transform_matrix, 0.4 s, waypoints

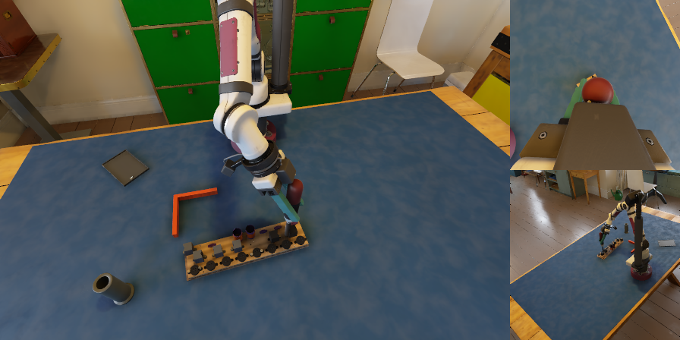R 406 27 163, 24 43 -87, 87 -50 0, 31. Camera 654 -95 614, -63 9 -77, 18 98 -3
matrix: 0.433 0.868 0.244 0.406 0.755 -0.497 0.428 0.027 0.493 -0.001 -0.870 0.163; gripper: 0.031

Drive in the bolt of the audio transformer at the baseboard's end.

matrix: 0.433 0.868 0.242 0.404 0.754 -0.496 0.430 0.027 0.493 -0.004 -0.870 0.163; gripper: 0.000
